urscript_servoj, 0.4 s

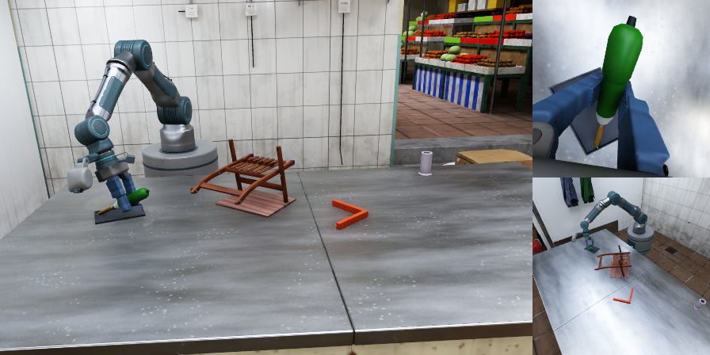R joints 13 46 81 28 51 78, 704 -57 45, 17 34 -93, 95 -32 5, 25. Torso joints 55. Base. Camera 1924 324 534, -95 3 -32, 5 100 -3
servoj([0.2183, 0.8095, 1.4089, 0.4898, 0.8851, 1.3608])
rq_move(184)
set_torso([0.055])
set_base([0.000, 0.000, 0.0000])

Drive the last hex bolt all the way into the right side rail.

servoj([0.2290, 0.8138, 1.4008, 0.4935, 0.7848, 1.5922])
rq_move(255)
